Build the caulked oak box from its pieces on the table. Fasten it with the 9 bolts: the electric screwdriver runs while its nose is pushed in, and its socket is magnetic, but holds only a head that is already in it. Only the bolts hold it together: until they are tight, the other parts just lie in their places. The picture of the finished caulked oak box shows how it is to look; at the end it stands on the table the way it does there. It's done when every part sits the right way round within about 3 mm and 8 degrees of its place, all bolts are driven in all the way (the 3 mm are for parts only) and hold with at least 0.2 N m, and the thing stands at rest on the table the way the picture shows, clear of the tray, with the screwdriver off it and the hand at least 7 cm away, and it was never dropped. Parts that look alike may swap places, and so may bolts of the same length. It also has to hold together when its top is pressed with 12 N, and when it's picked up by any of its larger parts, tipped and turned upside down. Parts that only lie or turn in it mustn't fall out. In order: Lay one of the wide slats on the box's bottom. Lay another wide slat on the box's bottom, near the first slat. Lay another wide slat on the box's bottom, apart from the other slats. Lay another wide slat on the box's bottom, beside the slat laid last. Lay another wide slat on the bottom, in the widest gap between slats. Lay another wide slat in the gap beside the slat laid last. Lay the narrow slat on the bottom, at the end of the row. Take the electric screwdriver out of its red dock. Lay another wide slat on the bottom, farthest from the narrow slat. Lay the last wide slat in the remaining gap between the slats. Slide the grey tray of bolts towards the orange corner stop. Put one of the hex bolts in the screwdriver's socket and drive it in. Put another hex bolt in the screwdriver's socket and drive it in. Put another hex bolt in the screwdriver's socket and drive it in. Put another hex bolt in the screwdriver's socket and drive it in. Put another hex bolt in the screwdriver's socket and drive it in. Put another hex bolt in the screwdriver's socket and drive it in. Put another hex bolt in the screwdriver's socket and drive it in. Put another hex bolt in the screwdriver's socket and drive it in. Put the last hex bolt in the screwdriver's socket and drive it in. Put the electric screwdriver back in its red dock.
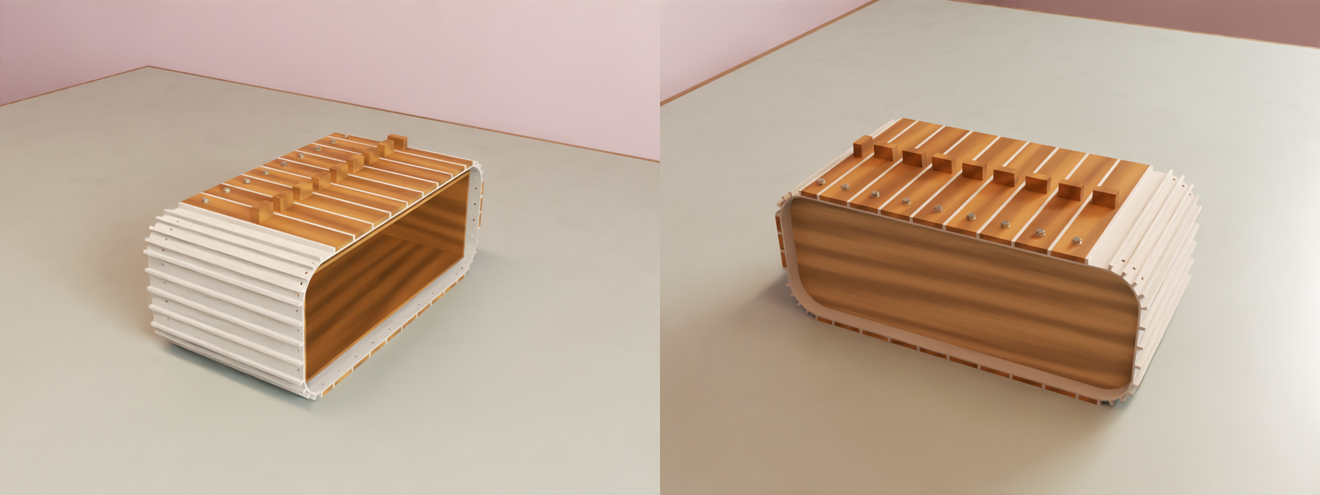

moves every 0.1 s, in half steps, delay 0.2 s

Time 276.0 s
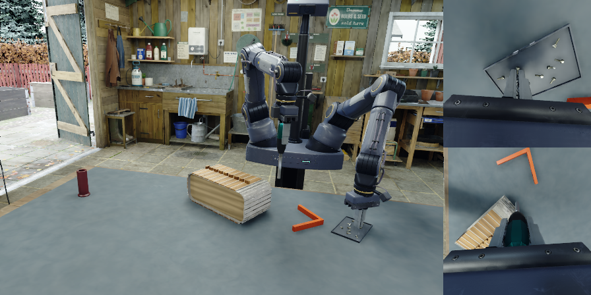C516 R555567508500600499518499402031e533496583 L626641498500600500404499471002e654522541

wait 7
L501498503
L501496503
L501490503
L499480502
L496470503500498500500
L487460505500486500500
L472454507500468500500
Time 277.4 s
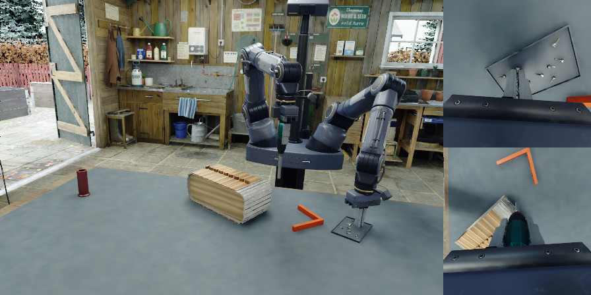C516 R555567508500600499518499402031e533496583 L626639498500600499404499471002e654521542

L463460509500448500500
L458472509500436500500
L460478510501430498500
L462480511499426497500e444482511
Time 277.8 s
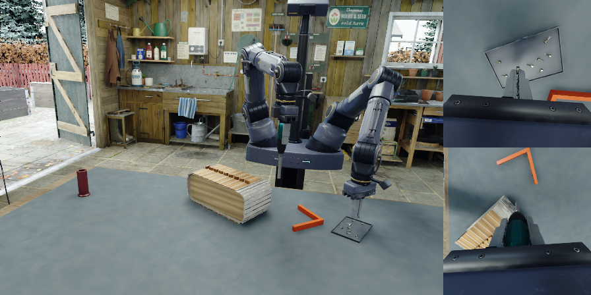C516 R555567508500600499518499402031e533496583 L621630499500600499413499450002e650515545

L464484512498424499500
L466488511498426499500
L469490510499426497500
L467490509500426496500
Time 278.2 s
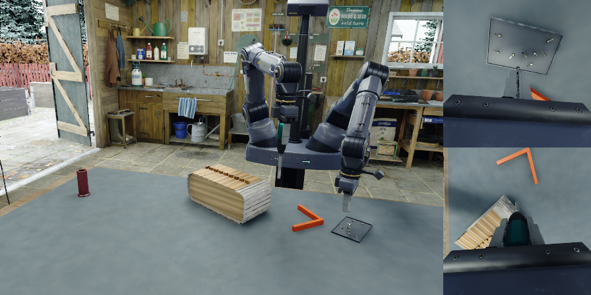C516 R554567508500600499518499402031e533496583 L613627501501600499451500413002e640510547

L469490510501428494500
L471488511501426494500
L471488511502424492500
L471490511502428490500
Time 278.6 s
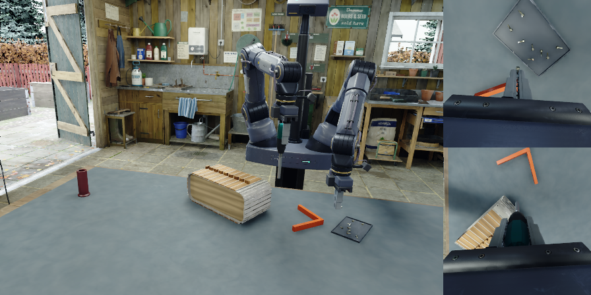C516 R555567508500600499518499402031e533496583 L606625503505600500504500400002e629509550

L471492511505428489500e443514509
L470492512507426490500
L470492512509426491500
L472494513513428491500
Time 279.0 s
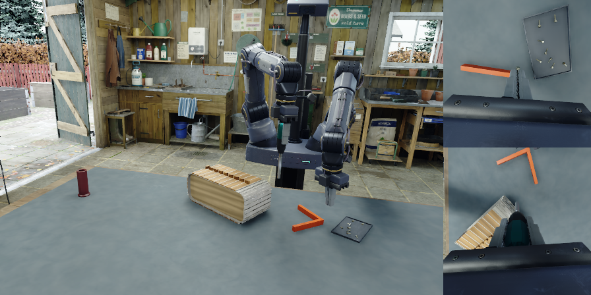C516 R554567508500600499518499402031e533496583 L599623505511599508561499421002e615511553

L469494514515428492500
L469492514519428491500
L467490513522428495500
L467490513523430498500
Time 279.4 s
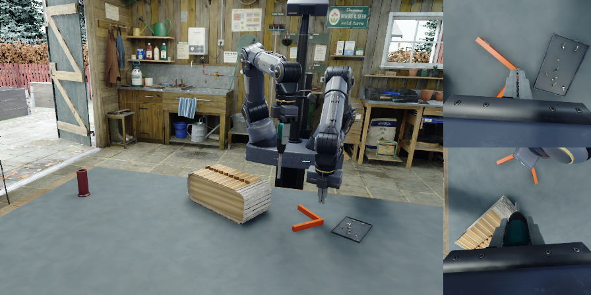C516 R554567508500600499518499402031e533496583 L593622507511597521591499458002e610515552

L466490515526432501500
L465490514529432505500
L464488512530432507500
L461488513530434512500
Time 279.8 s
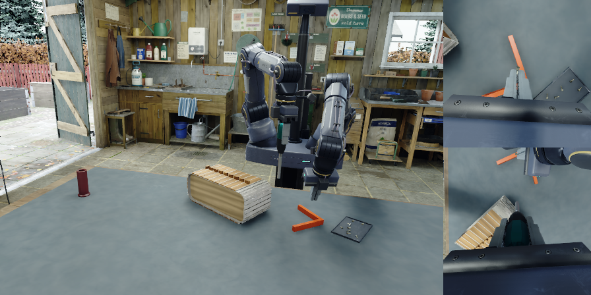C516 R554567508500600499518499402031e533496583 L585620509497591540600499509002e610521548

L457486511530434516500
L457486507529436522500e535504486
L458484505529436529500
L456484504527436532500
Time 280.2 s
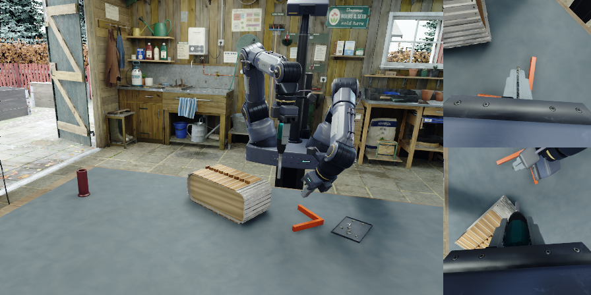C516 R554567508500600499518499402031e533496583 L577617511468580551583498555002e617524544

L455482501523438535500
L458482500520440538500
L457480498515440543500
L458478496510444544500
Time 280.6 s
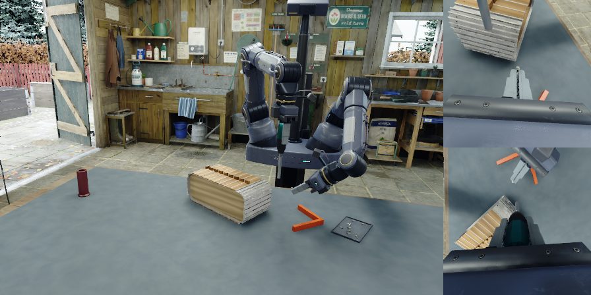C516 R555567508500600499518499402031e533496583 L567614512430558541550499587002e627523541

L464480497506452540500e551526484
L470484499504460535500
L475488502501474522500
L479490501499488511500
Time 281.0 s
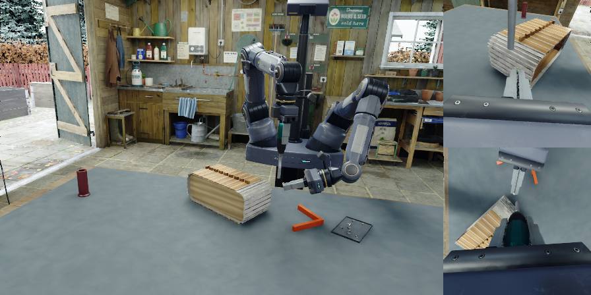C516 R555567508500600499518499402031e533496583 L558610511405529511511499599002e640526539

L486494502
L495496502
hold
hold
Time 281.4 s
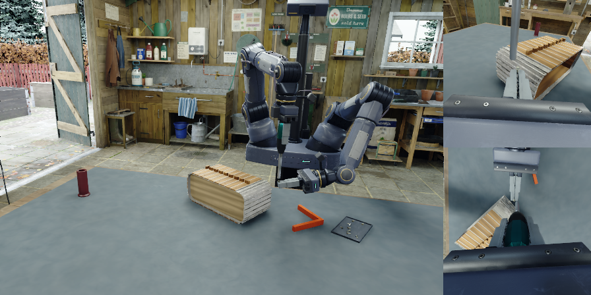C516 R555567508500600499518499402031e533496583 L553608510402518499498499600002e642529537

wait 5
R499496502500502500500
R499496502500522500500
R501498503500548500500
R502498501500574500500
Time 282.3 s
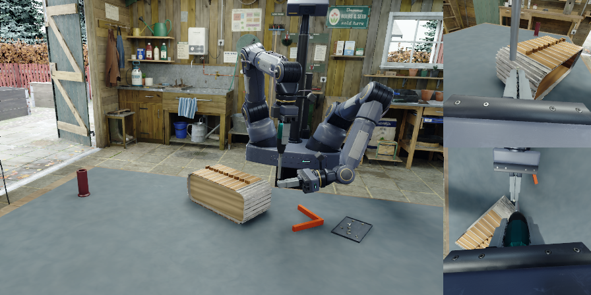C516 R554567508500600499517499401031e533496583 L553608510402518499499499600002e642529537

R500496500500592500500
R500496500500604500500
R499496502500604500500
R499498502500604500500
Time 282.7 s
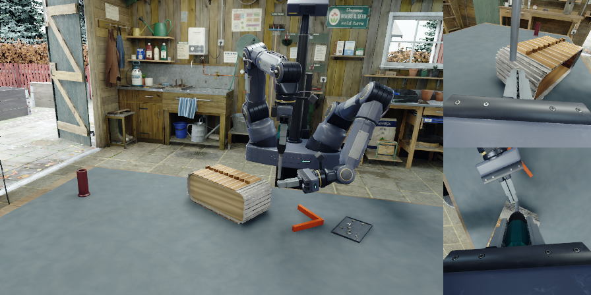C516 R554567507500600500467500406031e536495584 L553608510402518499499499600002e642529537

R497498501500602500500
R497498501500584500500
R499496502500564500500
R499496502500538500500
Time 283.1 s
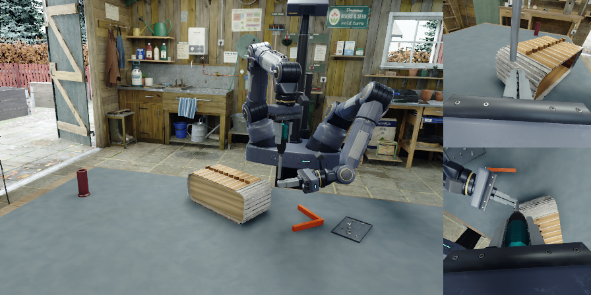C516 R553567507500600500410500456031e540494584 L553608510402518499499499600002e642529537

hold
hold
hold
hold
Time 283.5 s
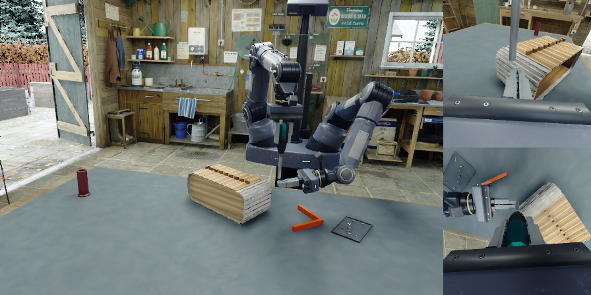C516 R553567507500600500401500486031e542494585 L553608510402518499499499600002e642529537

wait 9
L500492496489500499500
L498484486476500500500
L498480486471500500500
L500480491474500499500
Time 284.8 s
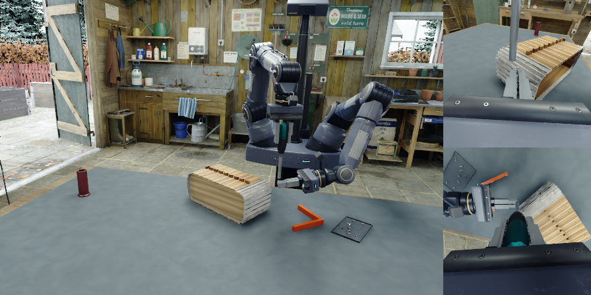C516 R553567507500600500401500485031e542494584 L553607510402518498499502600002e642528537

L501484498483498499500
L499488502
L497490501
L498492499499502502500
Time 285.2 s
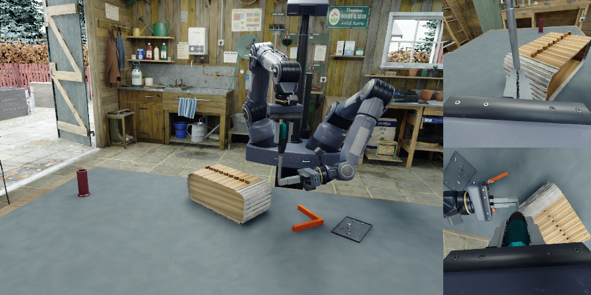C516 R553567507500600500401500485031e542494585 L553604507402519494498519598002e643526538

L498492499501502503500
R501502503500500500500 L498494499503500504500
R501502503500486500500 L499494502512500503500
R503504504500468500500 L500496504521500503500
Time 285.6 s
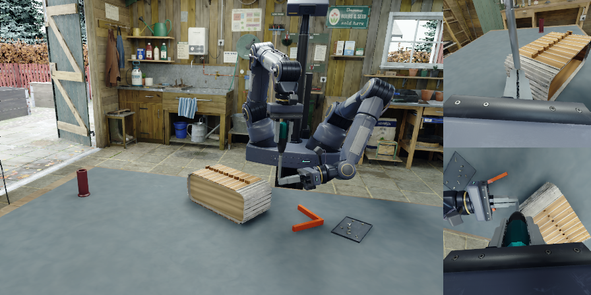C516 R553566507500600500401500485031e542494585 L553603507402519495499520598002e643526538

R500504504501446498500 L499496506523500502500
R500504504501426498500 L499496506522500501500
R501502503501416498500 L497496505515500500500
R502502505500412500500 L498496504508500502500
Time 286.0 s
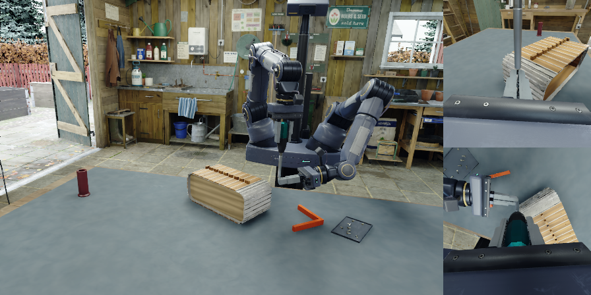C516 R553566507500600500407499463031e541494584 L553603507402518497498507600002e643526538

R502502505500410500500
R502502505500410500500 L501496503
R500502504501422498500
R500502504501436498500
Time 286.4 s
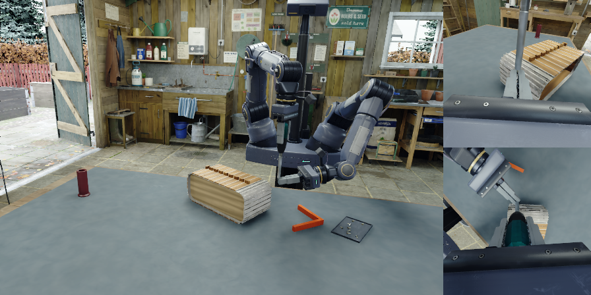C516 R554566507499600499447499415031e537495584 L553603508402518498498499600001e643526538

R498502504500484500500
R501500503500540500500
R501500503500578500500
R501500503500592500500e527498499 L501496503
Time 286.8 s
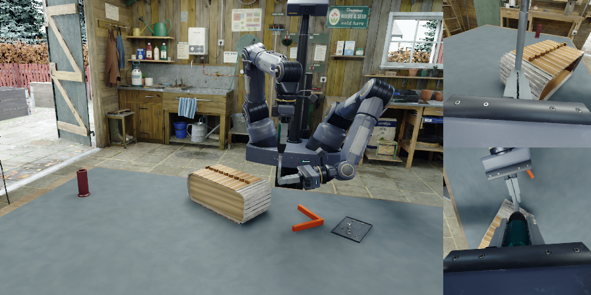C516 R554567507500600500485500401031e534496583 L553603508402518498498500600001e643526538

R499502502500598500500
R499500502500598500500
R497500501500594500500
R497502501500590500500
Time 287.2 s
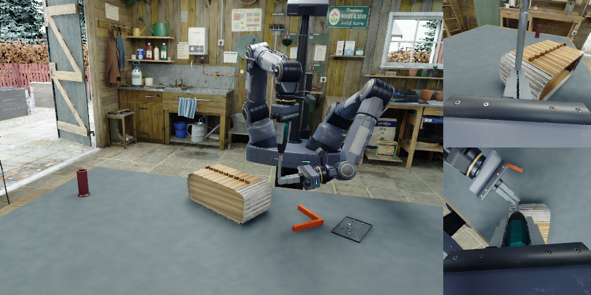C516 R554567507500600500428499430031e539495584 L553603508402518499498500600002e643526538

R499502502500562500500 L501494503
R501500503500524500500
hold
R498502504
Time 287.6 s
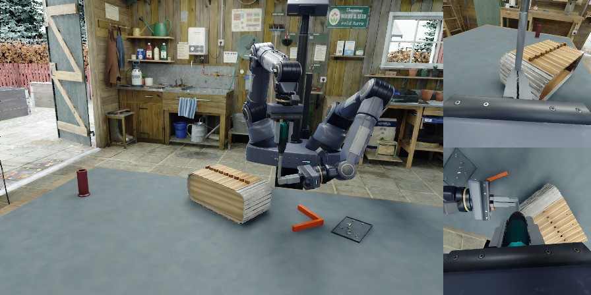C516 R553567507500600500401500483031e542494584 L553603508402518498498500600001e643526538

hold
hold
R499502502500500500500
hold
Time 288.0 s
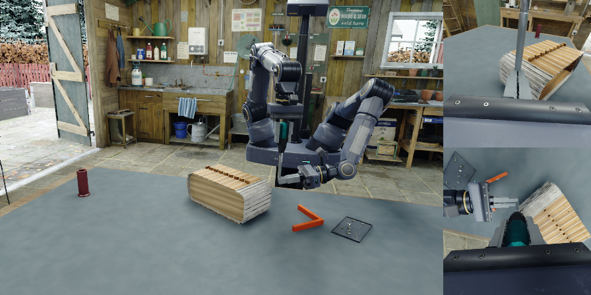C516 R553566507500600500401500486031e542494585 L553603508402518498498500600001e643526539

L499498502
L499504502
L499506502
Le490504498
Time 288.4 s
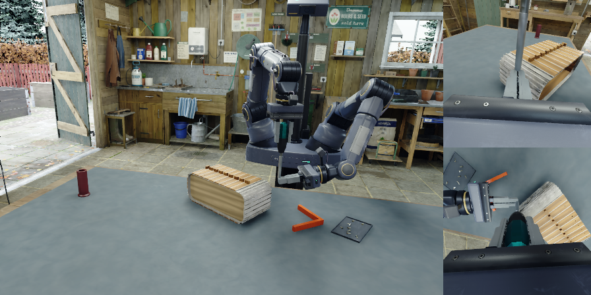C516 R553566507500600500401500486031e543494584 L553603508402518498498500600001e643526538

hold
hold
hold
L499500502503500499500
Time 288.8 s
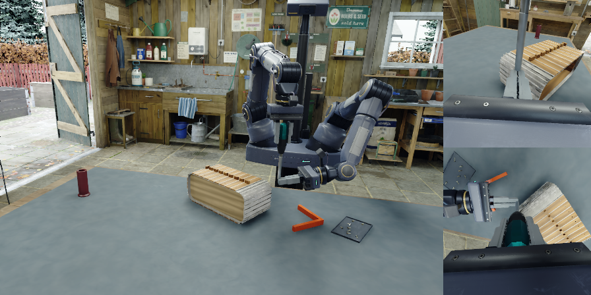C516 R553567507500600500401500486031e543494584 L553604508402518499498500600001e642526538

L499498502512500499500
L500496504520500500500
L500496504526500501500
L501498503526500501500
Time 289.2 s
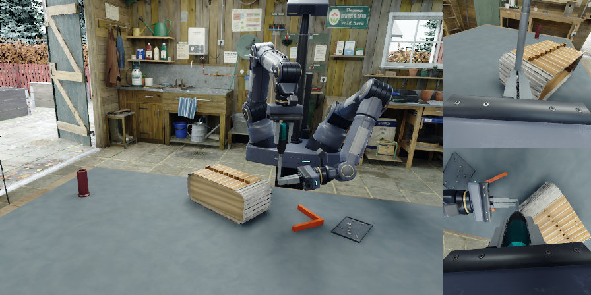C516 R553567507499600500401499486031e543494584 L553604508402518499498496600002e641526538

L501496503518500500500
L501494503
L501492503
L500494504
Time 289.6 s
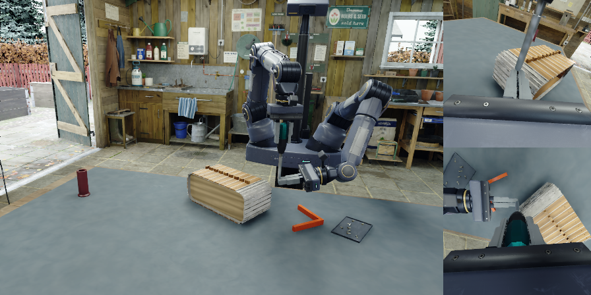C516 R553567507500600500401500486031e542494585 L553604508402518502499479598001e641526538

L500494504499500502500
R501500503500502500500 L500494504495500502500
R499500502500516500500 L501494503486500502500
R499500502500536500500 L500494500478500501500
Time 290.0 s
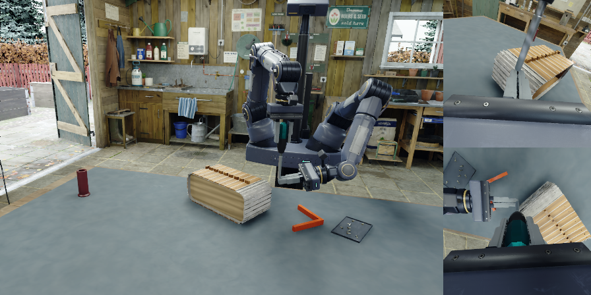C516 R553567507500600500401500486031e542494584 L553603509402518502498479598001e641526538

R499502502500560500500 L501496498476500500500
R498500504499576502500 L499496497478500501500
R498500504499586502500 L498496499486500502500
R500500504500588500500 L499496502493500501500
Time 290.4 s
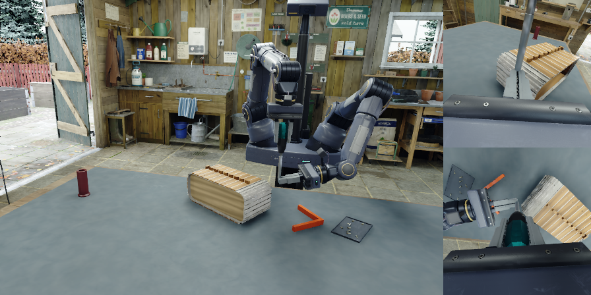C516 R553566507500600501401500510031e544494584 L553603508402519500498492600001e642525539

R500500504500588500500
R500500504500586500500 L499496502
R498500504500574500500
R499500502500558500500
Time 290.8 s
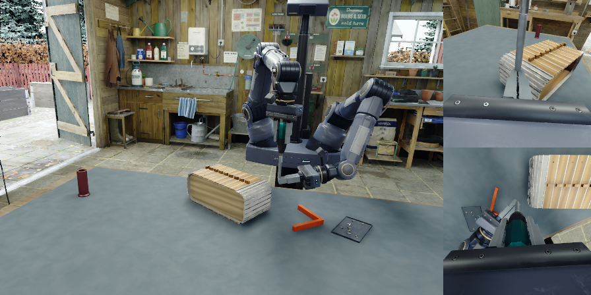C516 R553567508500600501428500569031e548494585 L553603508402518498498500600001e642525539

R501500503500504500500
R502500501498448499500 L499498502
R499500502499416497500
R500500500501404498500e483504494
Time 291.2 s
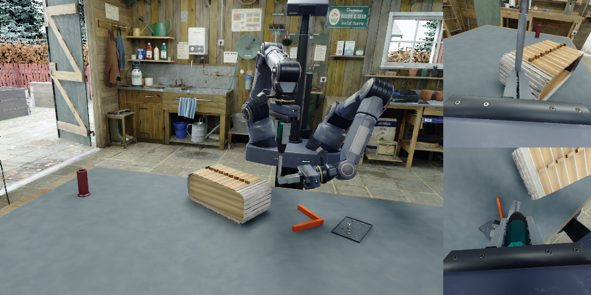C516 R553567508500600501456499590031e551494585 L553603508402518498498500600002e642525539

R502498501500404500500
R504498502500402500500
R503500504499408497500
R501500503501416498500
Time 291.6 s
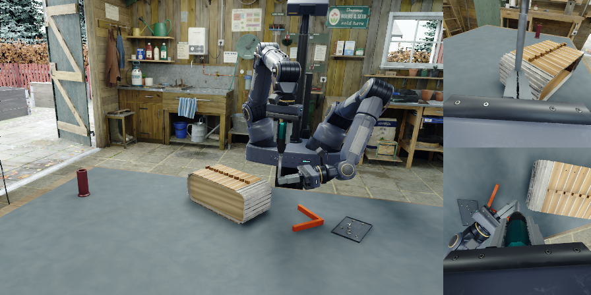C516 R553567507499600501410499543031e547494585 L553603508402518498498500600001e642525538

R501498503501446498500 L499496502
R501498503500478500500 L499494502
hold
R501500503
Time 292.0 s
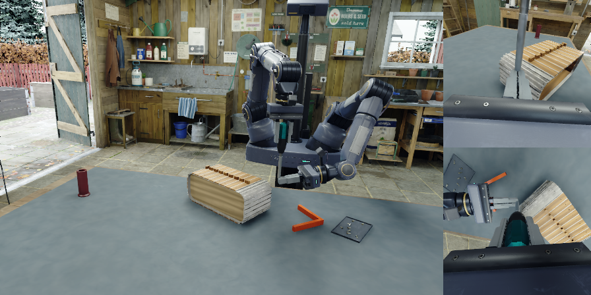C516 R553567507500600500401500487031e543494584 L553603508402518498498500600001e642525538

R501502503501502498500
hold
R501500503
hold
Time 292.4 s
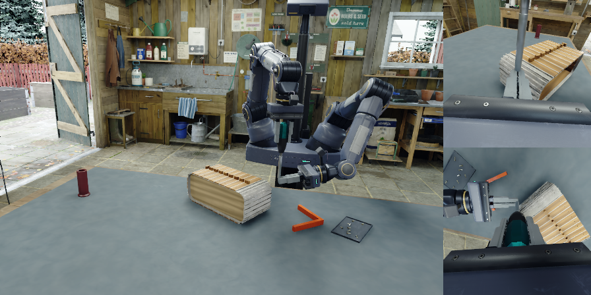C516 R553566507500600500401500485031e543494584 L553603508402518498498500600001e642525539

L499500502
L499504502
L501506503
hold
hold
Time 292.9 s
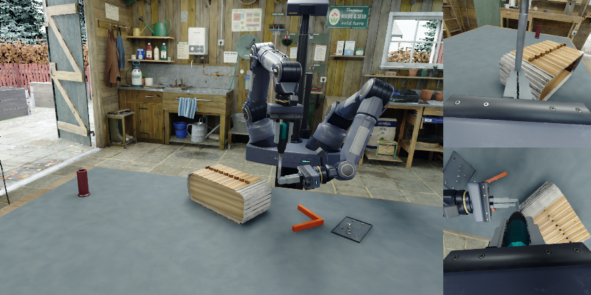C516 R553567507499600500401499485031e543494584 L553603508402518499498500600001e642526538

L499500502
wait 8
L499498502
L501496503
hold
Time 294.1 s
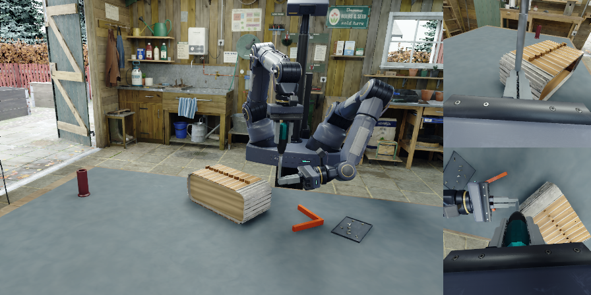C516 R553567507500600500401500485031e543494584 L553603508402518498498500600002e642526538

L499498502500500500515
L499498502500500500508
hold
hold
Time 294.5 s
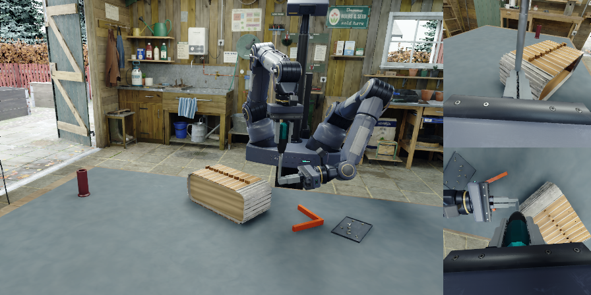C516 R553567507500600500401500485031e543494584 L553603508402518498498500600002e642526538

L499498502
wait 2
L504500502
L510500502
R494494504 L521500503
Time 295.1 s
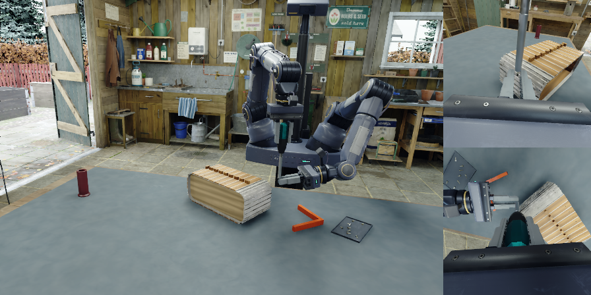C516 R553567507500600500401500485031e543494584 L553603508402518498498500600009e642526538

R484488506 L530500503
R464488507497500501500 L538502504500508491500
R439492507494500499500 L545506508500522480500
R421496508490500498500 L543510511496536470500
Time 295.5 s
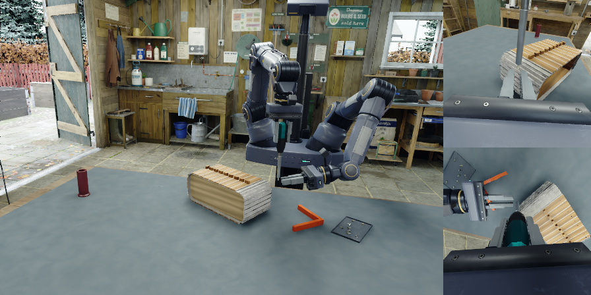C516 R552566507500600500401500486031e542494585 L557604508402518498498500600009e645525539

R409498511487500499500 L541516512493548459500
R408500512487500499500 L537518511488556455500e433488511
R406502512487500499500 L540518510484558453500
R414506509489500499500 L539518507480560458500
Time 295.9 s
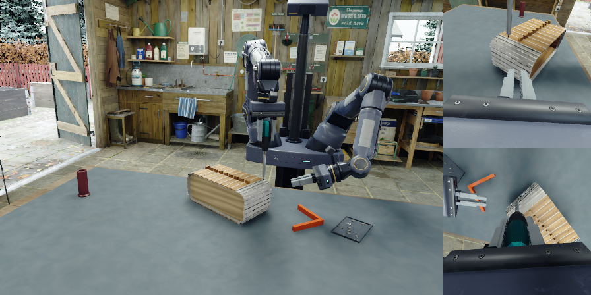C516 R537566508501600494401500486031e534491590 L566606510410538520522500598009e641520541

R430510509491500500500 L537518506477560463500
R455514508 L536518503475562468500
R478516505 L536514503473564472500
R495510502 L538514500471564478500
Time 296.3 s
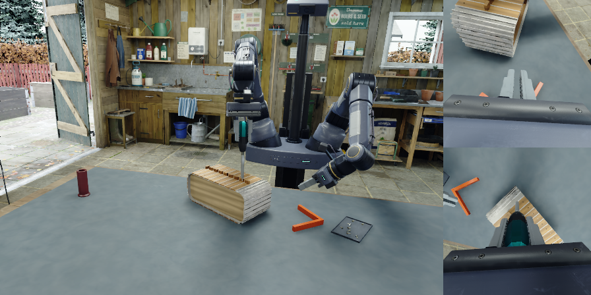C516 R518567510502599486401500485031e525490595 L575610511441567546561499579009e628520543

R499502502 L536512499469566481500
R501496503498500499500 L534512498469566486500
R501496503 L531510495469568490500
L532510493471568495500
